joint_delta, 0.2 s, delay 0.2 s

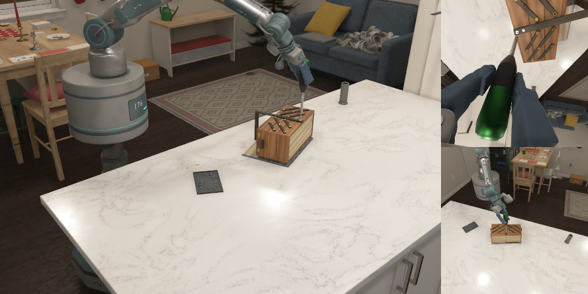R joints -3 54 64 34 43 -67, 821 140 1076, 34 40 -85, -76 66 1, 36. Torso joints 305. Base. Camera 1124 -1556 1674, -31 83 -47, 94 35 -1

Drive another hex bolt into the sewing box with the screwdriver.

R501502504503495493464 B500500500
